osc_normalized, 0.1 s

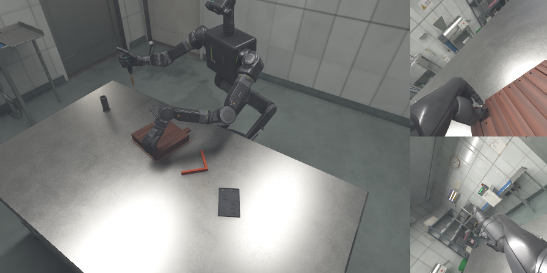R 600 -254 318, 96 27 4, 26 -96 6, 0, tips 65 95 79, 22 46 71, 5 39 67, -12 37 65, -29 44 70. L 682 209 54, 1 0 -100, -99 -14 -1, 0, tips 15 -34 124, 16 -53 125, 7 -44 74, -10 -40 66, -21 -39 59. Base. Camera 1043 1159 1059, -43 -59 -68, -81 59 1

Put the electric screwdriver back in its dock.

[0.000, 0.000, 0.000, 0.000, 0.000, 0.000, 1.00, 0.000, 0.000, 0.000, 0.000, 0.000, 0.000, 0.000, 0.000, 0.000, 0.000, 0.000, 0.000, 0.000, 0.000, 0.000, 0.000, 0.000, 0.000, 0.000, 0.000, 0.000, 0.99, 0.003, -0.020, -0.010, 0.003, 0.021, -0.010, 0.000, 0.000, 0.000, 0.000, 0.000, 0.000, 0.000, 0.000, 0.000, 0.000, 0.000, 0.000]
